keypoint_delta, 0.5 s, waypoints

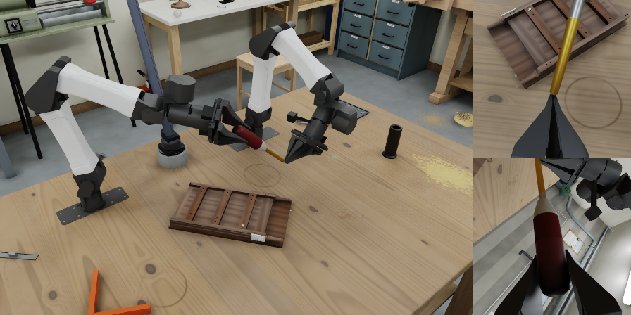R 12 547 880, 97 19 -13, 22 -56 80, 35. L 137 676 947, -48 78 -40, -53 10 84, 2. Camera 782, -1 58 82, 100 2 0

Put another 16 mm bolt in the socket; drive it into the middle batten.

R500500500501497504499502496 L499500500492501513508498488
